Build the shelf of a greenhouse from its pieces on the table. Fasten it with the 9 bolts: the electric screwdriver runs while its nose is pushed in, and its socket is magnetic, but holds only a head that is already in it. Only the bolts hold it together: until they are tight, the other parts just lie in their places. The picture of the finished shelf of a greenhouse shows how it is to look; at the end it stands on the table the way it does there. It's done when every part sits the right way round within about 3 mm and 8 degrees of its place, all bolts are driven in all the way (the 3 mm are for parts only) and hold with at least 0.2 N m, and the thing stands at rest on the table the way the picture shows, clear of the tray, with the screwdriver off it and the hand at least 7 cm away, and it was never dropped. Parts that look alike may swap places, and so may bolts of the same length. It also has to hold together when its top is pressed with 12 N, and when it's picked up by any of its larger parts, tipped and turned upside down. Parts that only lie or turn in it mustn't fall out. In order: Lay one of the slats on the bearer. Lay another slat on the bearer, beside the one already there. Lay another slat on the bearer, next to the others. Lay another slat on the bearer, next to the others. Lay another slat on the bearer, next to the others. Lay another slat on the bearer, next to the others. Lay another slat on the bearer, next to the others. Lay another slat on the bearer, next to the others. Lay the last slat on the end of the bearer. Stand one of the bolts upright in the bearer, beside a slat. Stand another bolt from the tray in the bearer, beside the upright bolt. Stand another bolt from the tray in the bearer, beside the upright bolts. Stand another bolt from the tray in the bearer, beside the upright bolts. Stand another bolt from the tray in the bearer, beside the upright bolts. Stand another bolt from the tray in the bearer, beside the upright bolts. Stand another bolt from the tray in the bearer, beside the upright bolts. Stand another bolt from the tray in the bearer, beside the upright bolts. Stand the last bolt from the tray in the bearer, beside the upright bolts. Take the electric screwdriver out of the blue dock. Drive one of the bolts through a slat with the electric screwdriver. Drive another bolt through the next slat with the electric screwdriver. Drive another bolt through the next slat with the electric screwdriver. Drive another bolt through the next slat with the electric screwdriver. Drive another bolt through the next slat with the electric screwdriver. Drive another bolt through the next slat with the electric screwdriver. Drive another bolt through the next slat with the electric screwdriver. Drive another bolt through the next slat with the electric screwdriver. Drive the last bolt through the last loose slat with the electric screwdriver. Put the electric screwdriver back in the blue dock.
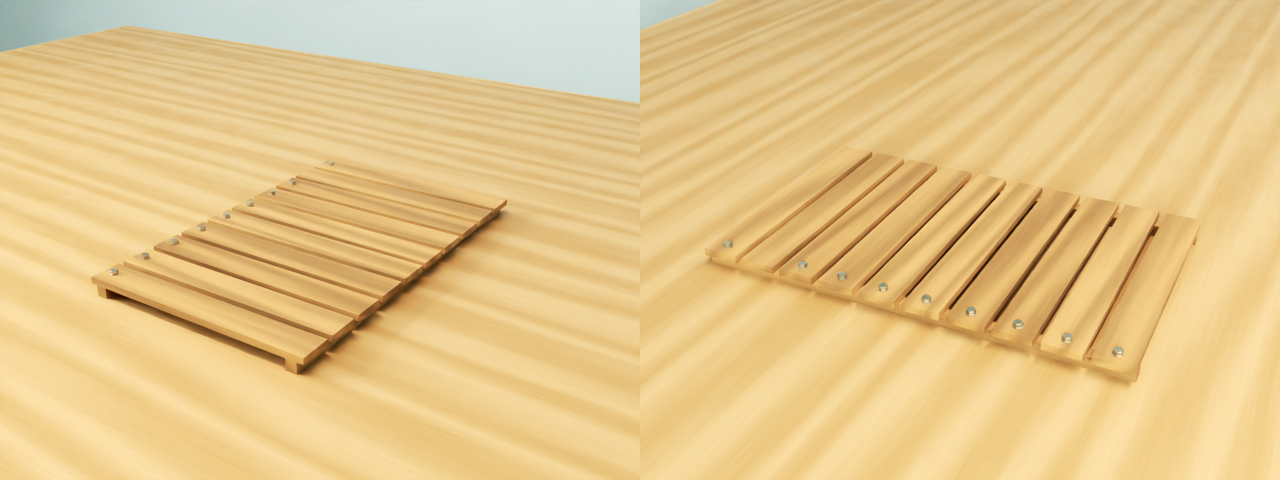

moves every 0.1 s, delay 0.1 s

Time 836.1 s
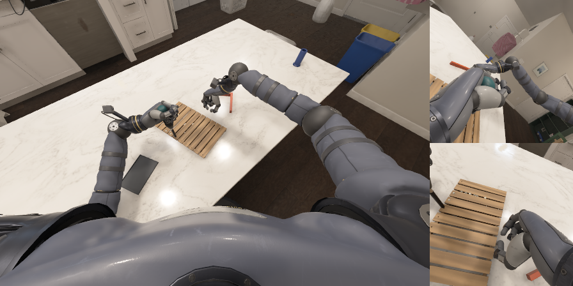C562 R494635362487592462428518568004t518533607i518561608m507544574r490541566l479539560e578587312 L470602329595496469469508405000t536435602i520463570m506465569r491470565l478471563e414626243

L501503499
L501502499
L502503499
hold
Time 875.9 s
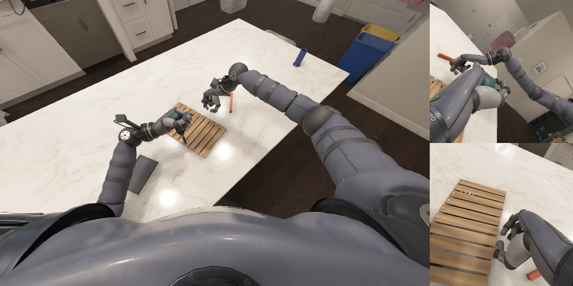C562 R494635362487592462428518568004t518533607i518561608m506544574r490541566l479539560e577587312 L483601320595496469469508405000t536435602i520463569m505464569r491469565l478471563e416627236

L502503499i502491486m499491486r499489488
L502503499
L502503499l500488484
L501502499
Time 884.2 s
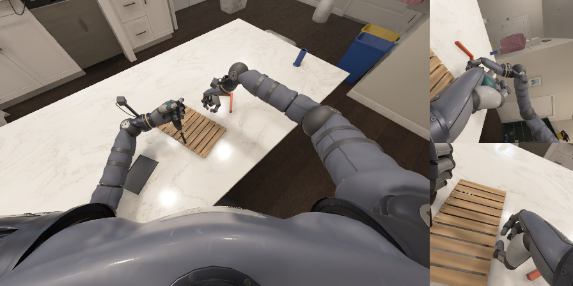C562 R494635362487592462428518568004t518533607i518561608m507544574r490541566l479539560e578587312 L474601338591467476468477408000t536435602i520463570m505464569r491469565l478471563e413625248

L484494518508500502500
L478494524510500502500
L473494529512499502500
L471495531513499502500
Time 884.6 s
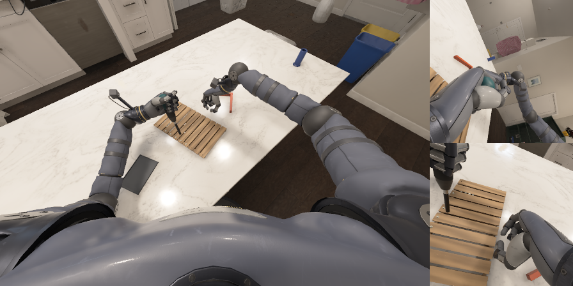C562 R494635362487592462428518568004t518533607i518561608m506544574r490541566l479539560e578587312 L464599348592473473469490405000t536435602i520463569m505464569r491469565l478471563e413623259

L475496527512499502500
L482499519509499502500
L490501511505499502500i501492485
L495501505
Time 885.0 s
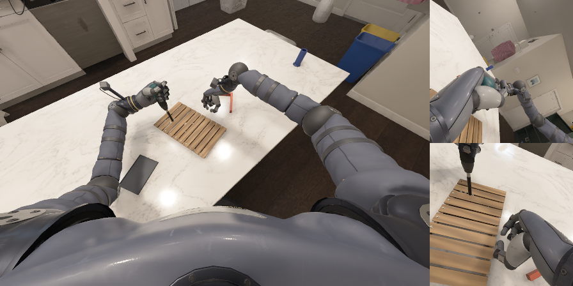C562 R494635362487592462428518568004t518533607i518561608m506544574r490541566l479539560e578587311 L456599357593479470470502405000t536435602i520463569m505464569r491469565l478471563e413619269

L499501501501500501500r498490488l500488484
L500501500
hold
hold
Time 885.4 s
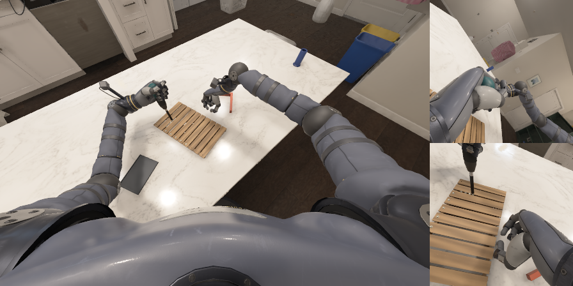C562 R494635362487592462428518568004t518533607i518561608m507544574r490541566l479539560e578587312 L455599357593479470470503405000t536435602i520463569m505464569r491469565l479471563e413619270

Lt497495497
hold
hold
Lr499489488
hold
hold
hold
hold
Lt498494496
hold
hold
Lt499495497l499489484
hold
hold
Lr499489488
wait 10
Lm501491486
hold
hold
hold
Lm500491486
hold
Li502492485l500488484
hold
hold
hold
Lm499491486
hold
hold
Li501492485
hold
Lt498494497
hold
hold
L501501499m500491486
L501502499r499489489l499489484
hold
hold
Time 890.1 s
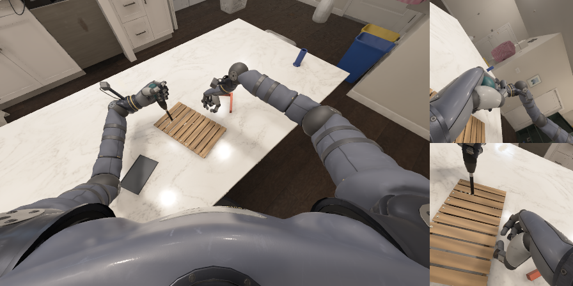C562 R494635362487592462428518568004t518533607i518561608m506544574r490541566l479539560e578587312 L456600357593479470470503405000t536435602i520463569m505464569r491469565l479471563e413619269

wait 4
L501501500
L501503500r499489488
L502503499
L503503499
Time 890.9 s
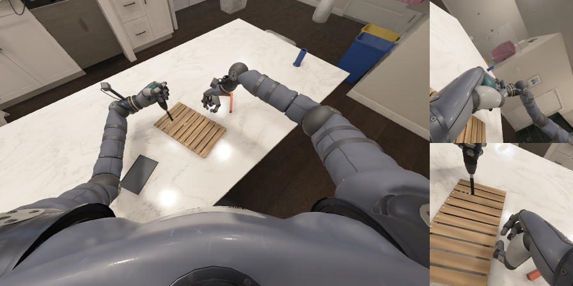C562 R494635362487592462428518568004t518533607i518561608m507544574r490541566l479539560e578587312 L456601357593479470470503405000t536435602i520463569m505464569r491469565l478471563e413619269

L503505499
L503507499
L503508499
L502508499t497494496
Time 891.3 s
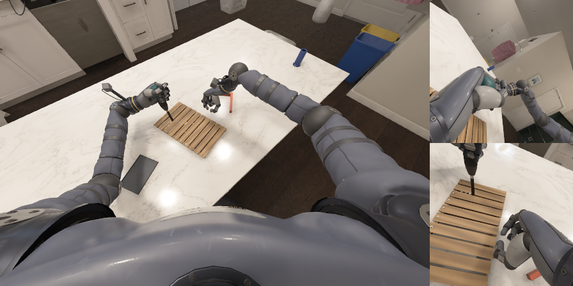C562 R494635362487592462428518568004t518533607i518561608m507544574r490541566l479539560e577587312 L457602357593481470470503405000t536435602i520463569m505464569r491469565l478471563e413619270

L499506501498500497500
L497505502497500496500
L500505500499500498500
L506505497501500502500t498494496
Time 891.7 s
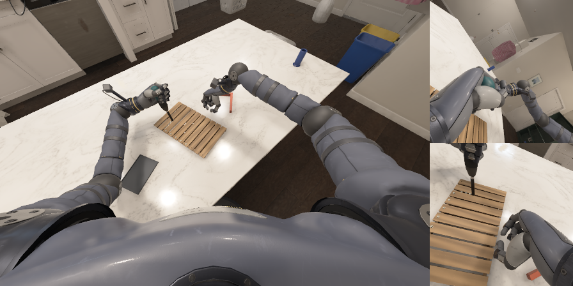C562 R494635362487592462428518568004t518533607i518561608m507544574r490541566l479539560e577587312 L456602358593479471471503404000t535435602i520463569m505464569r491469565l479471563e413619270

L511504493503501505500
L512504491505501507500
L512502491505500507500
L510500492505500506500
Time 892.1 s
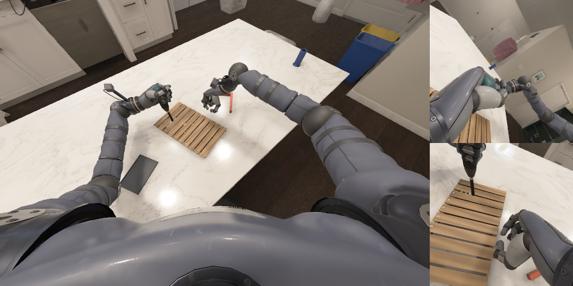C562 R494635362487592462428518568004t518533607i518561608m507544574r490541566l479539560e577587312 L460603355595491469469506405000t535434602i520463569m505464569r491469565l478471563e412620267

L506496496503500504500m500491486
L501492500
L499490500
L500492498
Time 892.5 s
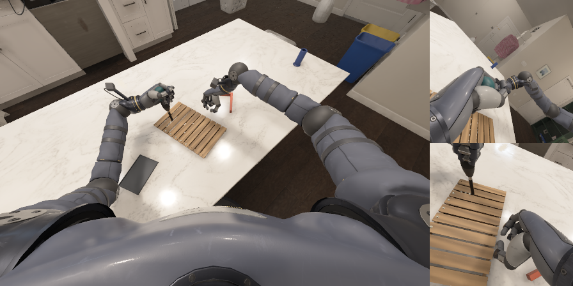C562 R494635362487592462428518568004t518533607i518561608m507544574r490541566l479539560e578587311 L462602353595496469469508405000t535434602i520463569m505464569r491469565l478471563e412620266

L505492493500500500500
L510492486e496503488
L517493476r498489488
L523495468
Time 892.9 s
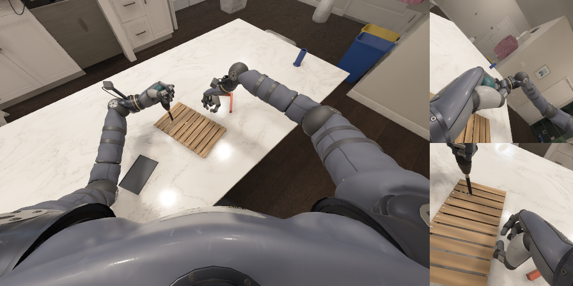C562 R494635362487592462428518568004t518533607i518561608m507544574r490541566l479539560e578587311 L464599350595496469469508405000t535434602i520463569m505464569r491469565l478471563e411620264

L527497461t499495497i502492486
L529498458
L529499458
L528498461l500488484
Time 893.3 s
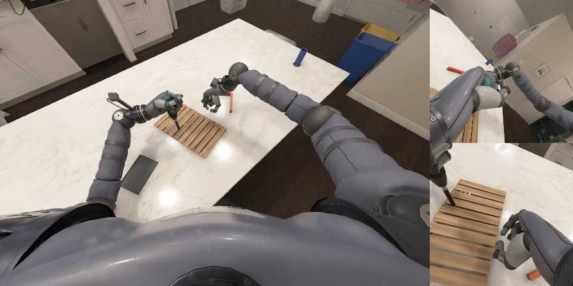C562 R494635362487592462428518568004t518533607i518561608m506544574r490541566l479539560e577587312 L475598335595496469470508405000t536435602i520463569m505464569r491469565l478471563e412625251

L526499464
L523500468t498495497
L517501476
L510502485i501492486r499489488
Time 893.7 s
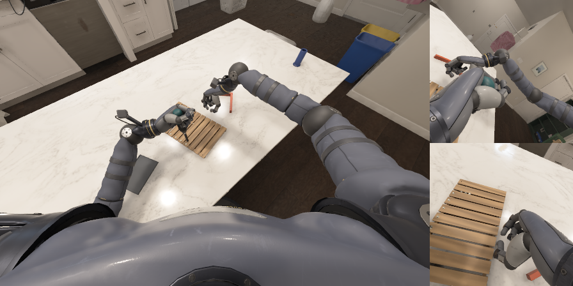C562 R494635362487592462428518568004t518533607i518561608m507544574r490541566l479539560e577587312 L487597318595495469470508405000t536435602i520463569m505464569r491469565l479471563e414627236

L505502493
L502502498
hold
hold
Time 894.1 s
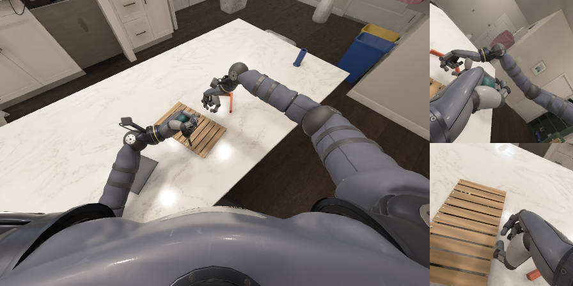C562 R494635362487592462428518568004t518533607i518561608m506544574r490541566l479539560e577587312 L489598316595495469470508405000t536435602i520463569m505464569r491469565l479471563e415627234

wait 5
Ll499489484
hold
hold
hold
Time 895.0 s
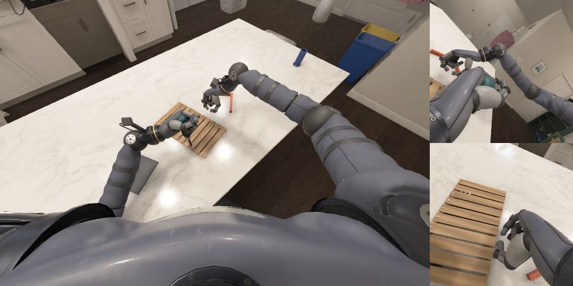C562 R494635362487592462428518568004t518533607i518561608m506544574r490541566l479539560e578587312 L489598316595495469469508405000t536435602i520463569m505464569r491469565l478471563e415627234

Lt498495498
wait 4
Lt498494496r499489488
hold
Li501492485
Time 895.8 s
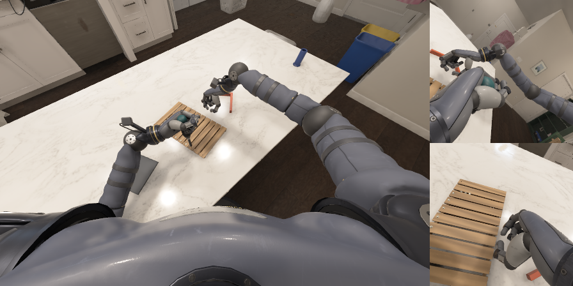C562 R494635362487592462428518568004t518533607i518561608m506544574r490541566l479539560e578587312 L489598316595495469469508405000t536435602i520463569m505464569r491469565l478471563e415627234

L499502499
L499504499
L499503499
hold
hold
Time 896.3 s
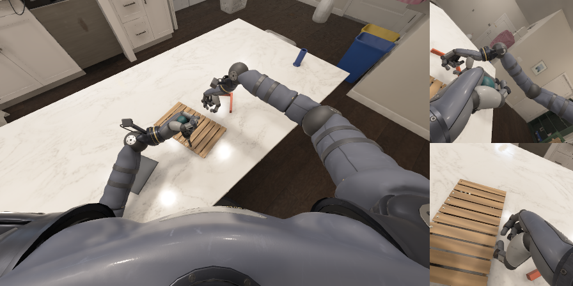C562 R494635362487592462428518568004t518533607i518561608m506544574r490541566l479539560e578587312 L489600315595495469469508405000t536435602i520463569m505464569r491469565l478471563e415627233

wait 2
L500500500
L500502500
L501503500t498494496
L501503500
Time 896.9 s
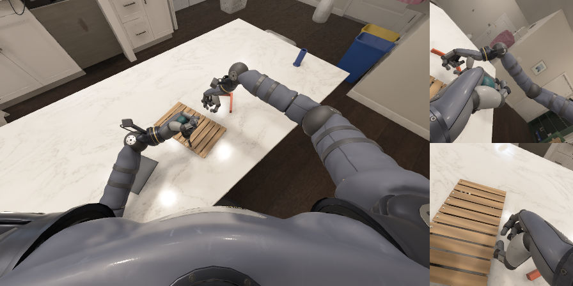C562 R494635362487592462428518568004t518533607i518561608m507544574r490541566l479539560e578587312 L489600316595495469469508405000t536435602i520463569m505464569r491469565l478471563e415627233

L500502499
L500502499
L500502499
L501503500
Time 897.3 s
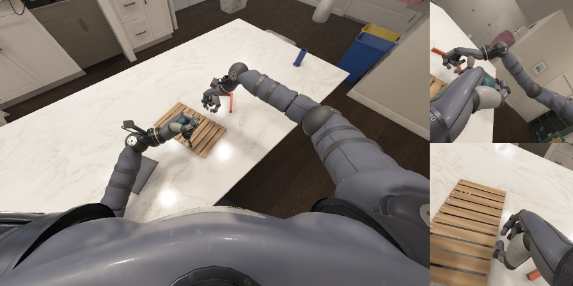C562 R494635362487592462428518568004t518533607i518561608m507544574r490541566l479539560e578587312 L489602315595495469469508405000t536435602i520463569m505464569r491469565l478471563e416627233

L501502500
L501503499
L501503499i502492485l500488484
L501504499
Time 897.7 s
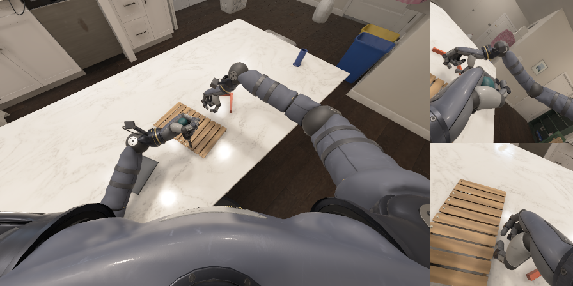C562 R494635362487592462428518568004t518533607i518561608m507544574r490541566l479539560e577587312 L489602315595496469469508405000t536435602i520463569m505464569r491469565l478471563e416627233

L501504500
L502503500
L502503500
L501504500
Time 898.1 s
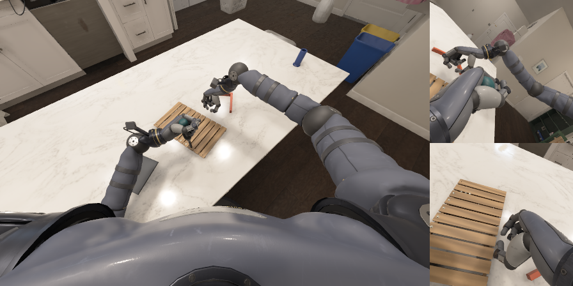C562 R494635362487592462428518568004t518533607i518561608m507544574r490541566l479539560e577587312 L490603315595497469469508405000t536435602i520463569m506464569r491469565l479471563e416627233

hold
L500504500
L500504500
hold
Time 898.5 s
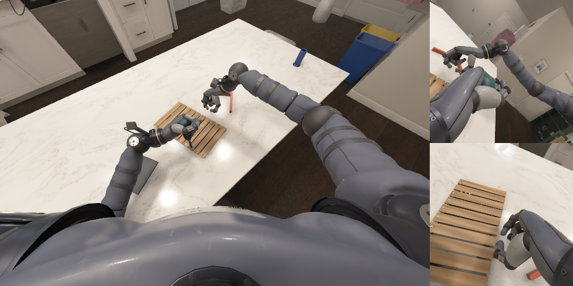C562 R494635362487592462428518568004t518533607i518561608m507544574r490541566l479539560e577587312 L490603315595498469469508405000t536435602i520463569m506464569r491469565l479471563e416627233

L500504500
hold
L500504500l499489484
hold
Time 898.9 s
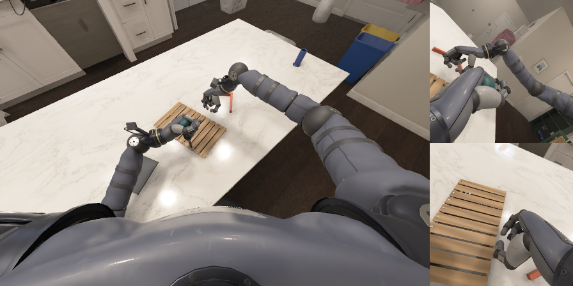C562 R494635362487592462428518568004t518533607i518561608m507544574r490541566l479539560e577587312 L490604315595498469469508405000t536435602i520463569m506464569r491469565l479470563e416627233

L500505500r499489489
Li501492486
hold
hold
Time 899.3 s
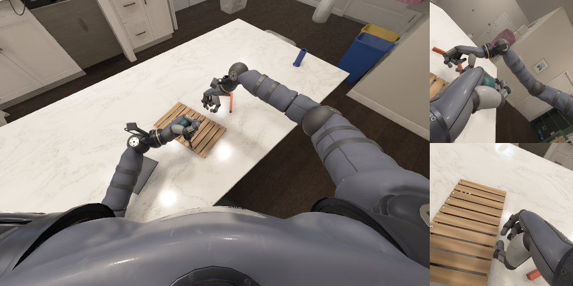C562 R494635362487592462428518568004t518533607i518561608m507544574r490541566l479539560e577587312 L490604315595498469469509405000t536435602i520463569m506464569r491469565l479471563e416627233

hold
L500505501
hold
hold
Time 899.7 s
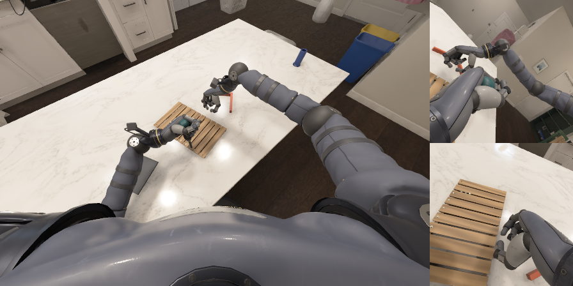C562 R494635362487592462428518568004t518533607i518561608m507544574r490541566l479539560e577587312 L490604315595498469469508405000t536435602i520463569m506464569r491469565l479471563e416627233

hold
hold
L500504500
L500505500
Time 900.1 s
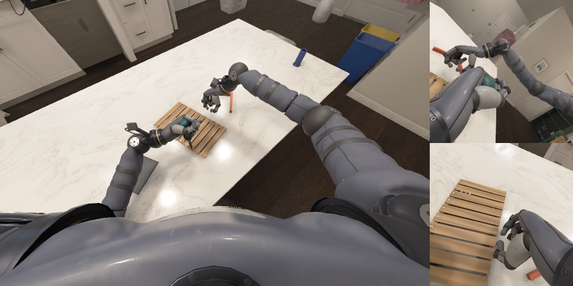C562 R494635362487592462428518568004t518533607i518561608m507544574r490541566l479539560e577587312 L490604315595498469469508405000t536435602i520463569m506464569r491469565l479471563e416627233

hold
hold
Lr498489488
hold
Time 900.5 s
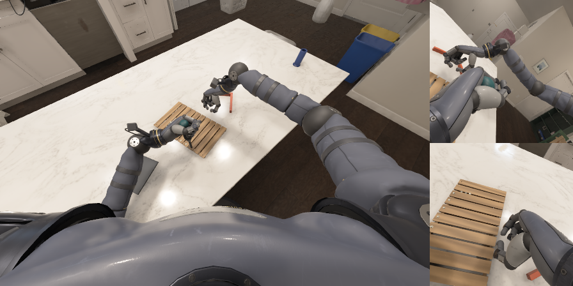C562 R494635362487592462428518568004t518533607i518561608m507544574r490541566l479539560e577587312 L490605315595498469469509405000t536435602i520463569m506464569r491469565l479471563e416627233

L500505500i501492485
hold
hold
L500505501
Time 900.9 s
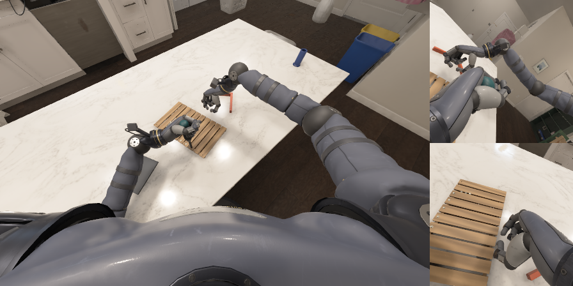C562 R494635362487592462428518568004t518533607i518561608m507544574r490541566l479539560e577587312 L490605315595498469469509405000t536435602i520463569m506464569r491469565l479471563e416627232

hold
hold
hold
hold
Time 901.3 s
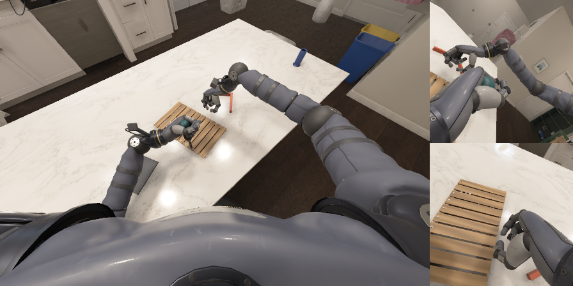C562 R494635362487592462428518568004t518533607i518561608m507544574r490541566l479539560e577587312 L490605315595498469470508405000t536435602i520463570m506464569r491469565l479470563e416627232

L500505500r499489488
hold
hold
hold
hold
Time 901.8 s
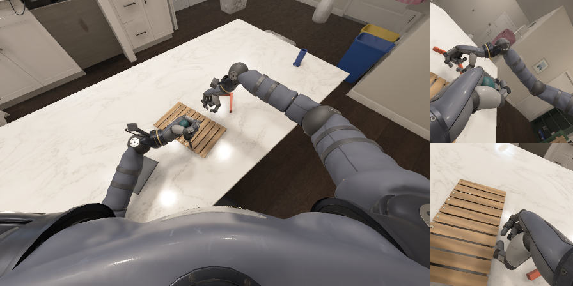C562 R494635362487592462428518568004t518533607i518561608m507544574r490541566l479539560e577587312 L490605315595498469469509405000t536435602i520463569m506464569r491469565l479471563e416627232

Le493497500
hold
hold
hold
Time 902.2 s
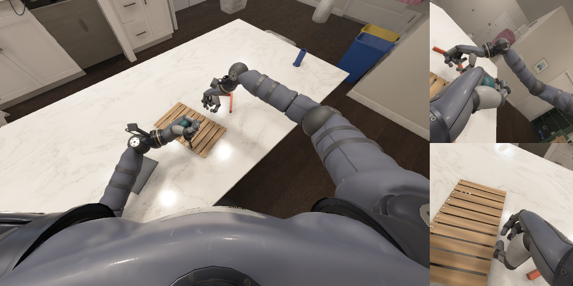C562 R494635362487592462428518568004t518533607i518561608m507544574r490541566l479539560e577587312 L490605315595498469469509405000t536435602i520463569m506464569r491469565l479471563e413626233

hold
hold
hold
Lm499491485
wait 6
Lm500491486
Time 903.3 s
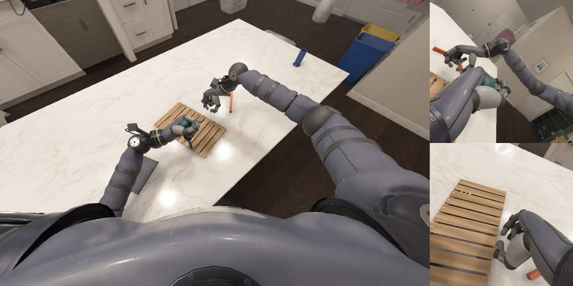C562 R494635362487592462428518568004t518533607i518561608m506544574r490541566l479539560e577587312 L490605315595498469469509405000t536435602i520463569m505464569r491469565l479471563e413626233

hold
Lt497495497
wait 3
Li502492485
L499505501t498495496
L494503505496500495500
L488500510493500491500
L482499515490500488500
L478498519488500486500
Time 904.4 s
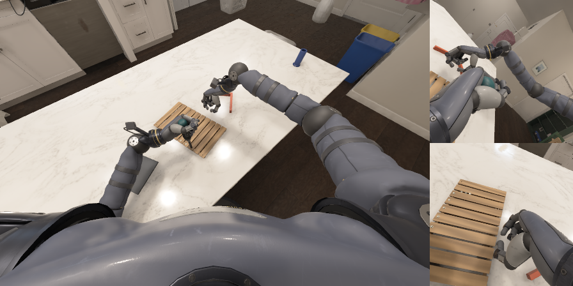C562 R494635362487592462428518568004t518533607i518561608m506544574r490541566l479539560e577587312 L487604318595490469470505405000t535435601i520463569m505464569r491469565l479471563e414627234

L477501520487500485500
L476503520488500485500t499495498
L478505517489500486500
L482506514491499489500
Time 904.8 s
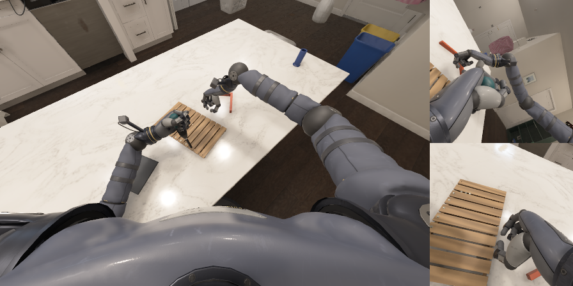C562 R494635362487592462428518568004t518533607i518561608m507544574r490541566l479539560e577587312 L479602324591469472469497405000t535435601i520463569m505464569r491469565l479471563e416628236

L489504509495500494500
L495501504
L498500501
L499499500i501492486
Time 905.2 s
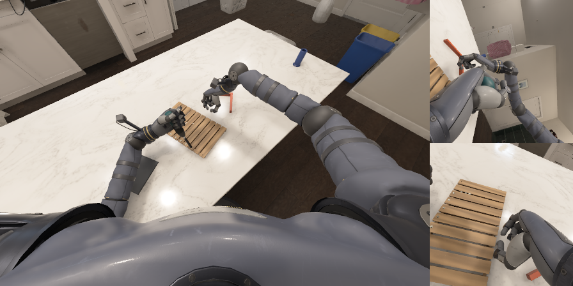C562 R494635362487592462428518568004t518533607i518561608m506544574r490541566l479539560e577587312 L474601328587457475469492405000t536435602i520463569m505464569r491469565l479471563e418628238

L500498500
L500496501t498494496
L499495501
L499495501501500501500
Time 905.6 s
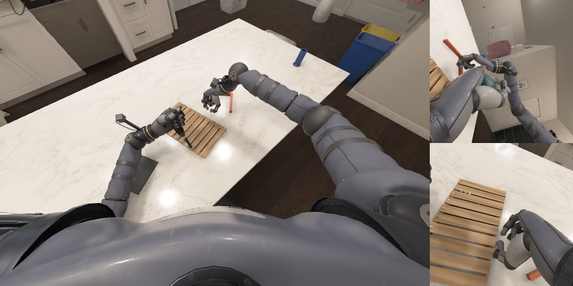C562 R494635362487592462428518568004t518533607i518561608m506544574r490541566l479539560e578587312 L474600328587457475469492405000t536435602i520463569m505464569r491469565l478471563e417628238

L498496504503500504500
L497496509505500507500
L495498513508500510500
L494500516510500513500
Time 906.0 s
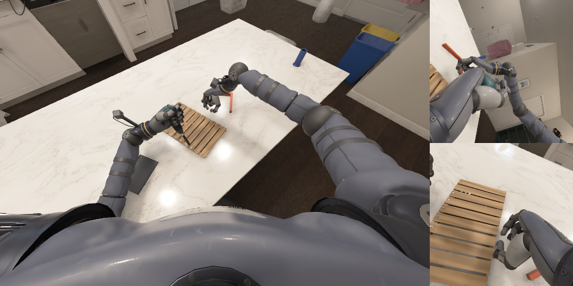C562 R494635362487592462428518568004t518533607i518561608m506544574r490541566l479539560e577587312 L473599330589462474469494405000t536435602i520463569m505464569r491469565l478471563e415627241

L492500518511500515500r499489489
L492501520512500517500m500491486
L492502520513500517500
L493503519513500516500
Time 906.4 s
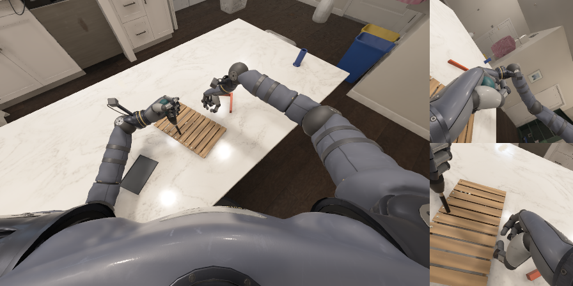C562 R494635362487592462428518568004t518533607i518561608m507544574r490541566l479539560e578587312 L469601339594490469469504405000t536435602i520463569m505464569r491469565l478471563e409622254

L495503515510500513500
L496503512508499511500
L497503507505500507500
L498503504503500504500
